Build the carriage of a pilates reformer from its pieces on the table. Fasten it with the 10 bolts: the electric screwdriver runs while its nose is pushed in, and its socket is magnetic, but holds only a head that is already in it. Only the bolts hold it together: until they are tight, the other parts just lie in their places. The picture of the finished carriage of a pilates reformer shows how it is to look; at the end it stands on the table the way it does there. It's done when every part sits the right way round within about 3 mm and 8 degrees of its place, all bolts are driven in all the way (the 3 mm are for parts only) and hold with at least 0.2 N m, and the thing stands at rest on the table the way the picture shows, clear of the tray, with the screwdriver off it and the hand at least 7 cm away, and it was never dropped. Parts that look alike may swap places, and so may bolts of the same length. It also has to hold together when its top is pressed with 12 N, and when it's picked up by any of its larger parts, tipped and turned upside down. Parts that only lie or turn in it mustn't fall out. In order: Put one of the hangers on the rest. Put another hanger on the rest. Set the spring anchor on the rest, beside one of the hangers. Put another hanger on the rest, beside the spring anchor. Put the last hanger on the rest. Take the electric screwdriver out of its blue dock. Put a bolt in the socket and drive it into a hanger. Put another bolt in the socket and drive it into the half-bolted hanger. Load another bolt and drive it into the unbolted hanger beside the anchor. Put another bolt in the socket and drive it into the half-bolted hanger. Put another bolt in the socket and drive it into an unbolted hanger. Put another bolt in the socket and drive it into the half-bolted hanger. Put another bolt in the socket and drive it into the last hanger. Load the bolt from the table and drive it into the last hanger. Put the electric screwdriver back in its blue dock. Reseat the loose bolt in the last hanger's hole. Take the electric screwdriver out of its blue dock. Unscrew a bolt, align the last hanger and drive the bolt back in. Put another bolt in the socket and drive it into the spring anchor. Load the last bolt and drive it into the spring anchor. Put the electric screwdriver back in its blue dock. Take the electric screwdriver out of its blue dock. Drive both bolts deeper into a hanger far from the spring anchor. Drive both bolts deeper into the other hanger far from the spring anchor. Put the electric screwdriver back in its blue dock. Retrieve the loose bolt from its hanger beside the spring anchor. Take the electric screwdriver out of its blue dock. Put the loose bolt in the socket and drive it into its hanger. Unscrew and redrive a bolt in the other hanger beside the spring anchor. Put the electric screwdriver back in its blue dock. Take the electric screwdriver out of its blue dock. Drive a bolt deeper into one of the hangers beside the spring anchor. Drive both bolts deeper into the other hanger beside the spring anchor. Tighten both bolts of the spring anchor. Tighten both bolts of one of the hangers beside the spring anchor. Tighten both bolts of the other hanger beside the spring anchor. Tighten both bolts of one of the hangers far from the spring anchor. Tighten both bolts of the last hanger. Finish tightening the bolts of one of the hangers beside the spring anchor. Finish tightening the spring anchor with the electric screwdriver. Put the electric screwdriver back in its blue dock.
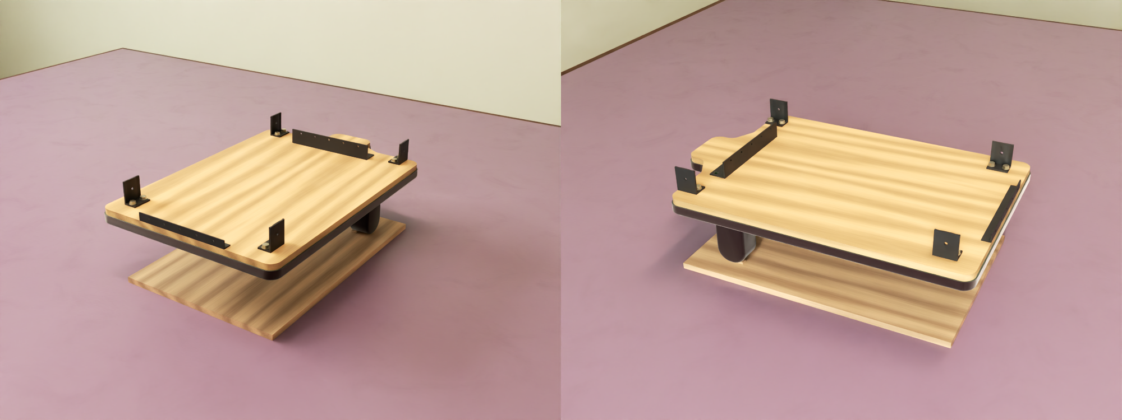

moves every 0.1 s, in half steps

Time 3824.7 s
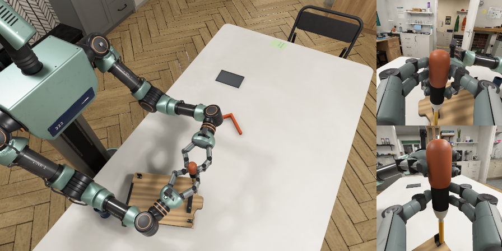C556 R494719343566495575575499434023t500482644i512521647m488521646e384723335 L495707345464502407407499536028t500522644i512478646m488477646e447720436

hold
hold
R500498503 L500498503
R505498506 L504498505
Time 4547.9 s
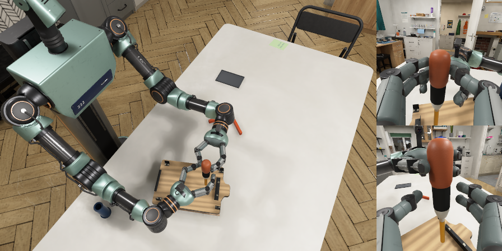C556 R507712341573501568568498427055t500463646i512535646m488535646e397718344 L509701343466499406406500534028t500523644i512478646m488478646e462710441

R555498484503522500500 L556498481503494500500
R552498486503516500500 L553496484504494499500
R542498489502510499500 L543496488504494499500
R527498493502504499500 L530496493
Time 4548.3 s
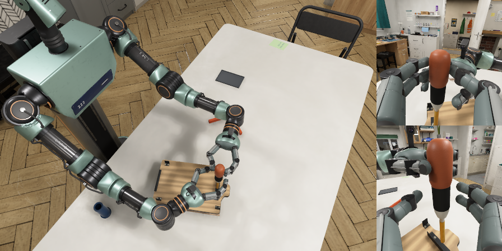C556 R518713338580500560560500420055t500463646i512535646m488535646e402714344 L520701339470501405405499530028t500523644i512478646m488478646e471699438

R516496495 L516496498
L503496500500498500500
L497496502
hold
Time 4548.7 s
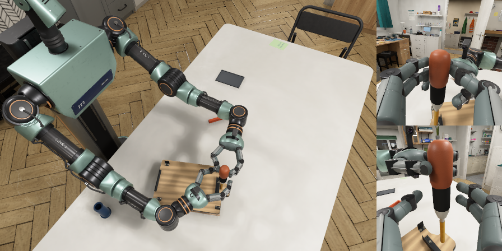C556 R520713337580499559559500419055t500463646i512535646m488535646e405711343 L523701338471501404404499529028t500523644i512478646m488478646e473695438

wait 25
Lt500469486
hold
hold
hold
hold
hold
hold
hold
hold
hold
hold
hold
hold
hold
hold
hold
hold
hold
hold
hold
hold
hold
R497500502t500502500i500499500m500499500
R497504502500504500500t500507499i500495500m500495500 L495500504500498500500
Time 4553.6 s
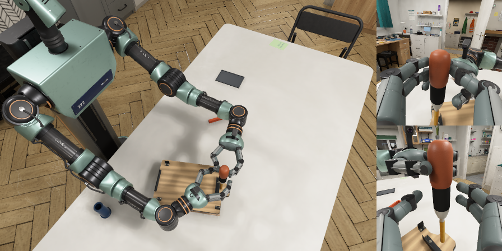C556 R520713337581499559559500419055t500464646i512535646m488535646e405711343 L523701338471501404404499529028t500523645i512478646m488478646e473695438

R495510504500510500500t500514497i500490499m500490499 L494508505499496498500
R494518505500518500500t500517496i500487498m500487498 L492516506499496498500
R492524503500522500500t500496501i500502501m500502501 L494520505497496500500
R496524501500518500500i500506501m500506501 L495518504
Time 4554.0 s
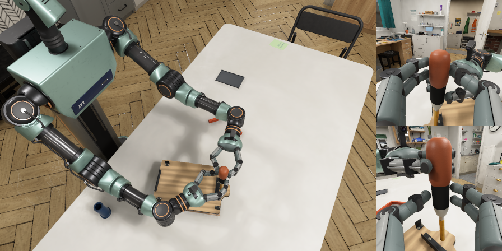C556 R520717337586500550550500414032t500477643i512526646m488525645e400717348 L522704339473501404404500526028t500523645i512478646m488478646e471698439

R498522501500514500500t500500502i500497501m500498501 L495520504
R498514501t500504500i500495500m500495500 L497512502
R498508501t500505500m500495500 L497508502
Rt500505500i500495500m500495500 L497500502
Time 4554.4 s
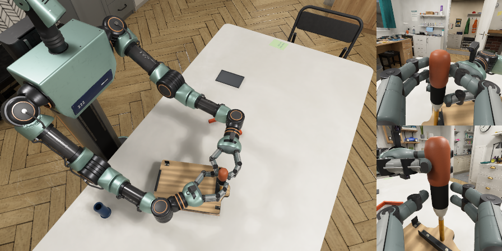C556 R520721337589500545545500411034t500474645i512525647m488525646e398720350 L522708339474500403403499526028t500523645i512478646m488478646e471698439

R497498502i500495500m500496500
Rt500505500i500495500m500496500
Rt500505500i500495500m500496500
Rt500501500i500499500m500500501
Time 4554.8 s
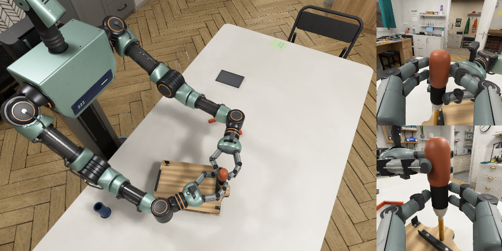C556 R520721337589500545545500411027t500478646i512522647m488522647e398720350 L522708339474500403403499526028t500523645i512478646m488478646e471698439

Rt500510496i500491497m500492498
Rt500523490i500481493m500482494
Rt500533482i500472488m500473488
hold
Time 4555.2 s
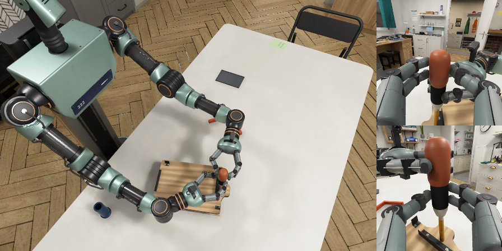C556 R520721337589500545545500411023t500481645i512521647m488521646e398720350 L522708339474500404404499526028t500523645i512478646m488478646e471698439

Ri500472488m500473489
R496498501 L495496504
R493498500 L492496503
R488496501m500473488 L489496506
R485496503 L485496506
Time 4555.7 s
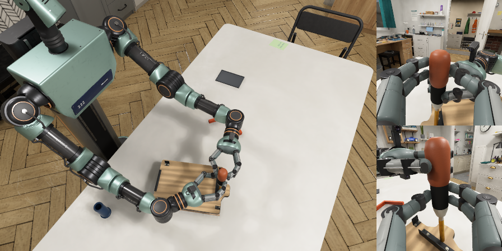C556 R519721337589500545545500411023t500481644i512520647m488520646e398720350 L522709339474500404404499526028t500523645i512478646m488478646e471699439

R485496503 L485496506
R485496503 L484496505
R485496503 L484494505i500527488
R484498505 L482496506
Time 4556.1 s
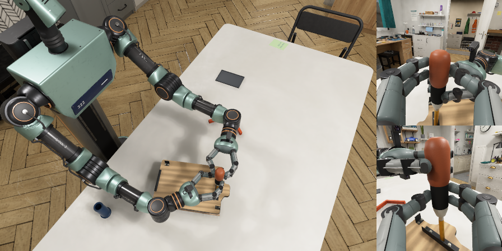C556 R517721337589500545545500411023t500481644i512520647m488520646e395722351 L519708339474500403403499526028t500523645i512478646m488478646e468704440

R482496506 L482494509
R480498507 L480496510
R476498508 L478496511
R472498509 L474496512i500526489
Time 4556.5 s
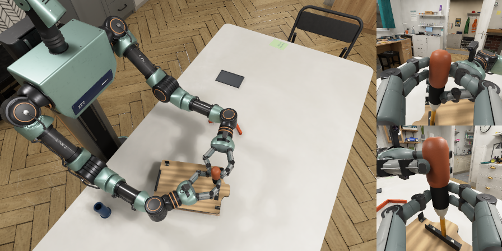C556 R514721338589500545545499411023t500481644i512520646m488521647e393724352 L516708340474500403403500526028t500523645i512479646m488478646e464709441

R469498508501500502500 L471496511501500502500
R472498506 L473496510
R472498506 L473496510
R473498507 L474496512
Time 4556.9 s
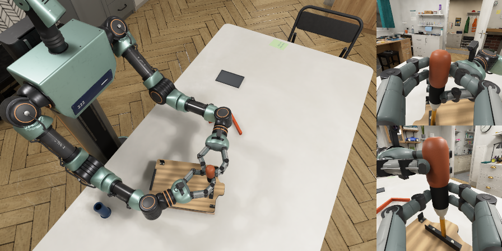C556 R509721340589500545545500411023t500481645i512520646m488521647e388727354 L511708342474501403403500526028t500523645i512479646m488478646e459714442

R472498509 L474498512
R469498508 L474498512
R469498508 L473498510
R472498509 L474496509
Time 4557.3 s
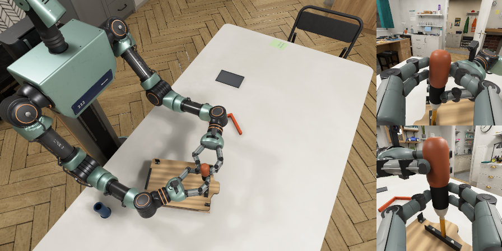C556 R504721341589500545545500411023t500481644i512520646m488521647e383730355 L506708344474501403403500526028t500523645i512479646m488478646e455718444

R472498509 L476496511
R473498510 L476496511
R473498510 L474496512
R473498510 L474496512
